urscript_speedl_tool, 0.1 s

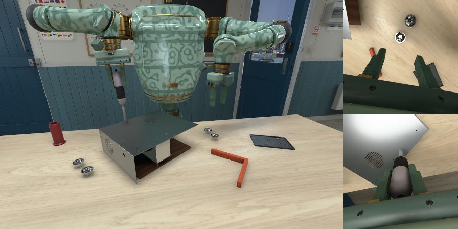R -197 103 596, 7 100 0, -99 7 -9, 30. L 188 188 645, -2 100 3, 81 0 58, 54. Base. Camera 364, 0 35 94, 100 1 0

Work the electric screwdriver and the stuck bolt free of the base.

speedl(in_tool([0.004, 0.003, 0.005, 0.00, 0.00, 0.00]), a=5) # right
rq_move(208) # right
speedl(in_tool([0.000, 0.000, 0.000, 0.00, 0.00, 0.00]), a=5) # left
rq_move(130) # left
set_base([0.000, 0.000, 0.00])
